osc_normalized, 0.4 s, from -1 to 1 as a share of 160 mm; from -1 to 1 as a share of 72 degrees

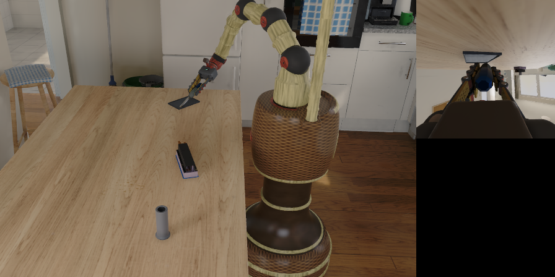R 499 -359 51, 46 78 -42, -86 50 -1, 29. Base. Camera 330 1735 944, 4 -87 -49, -100 -5 1

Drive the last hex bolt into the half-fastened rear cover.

[0.007, 0.015, 0.007, 0.000, 0.000, 0.000, 0.78, 0.000, 0.000, 0.000]
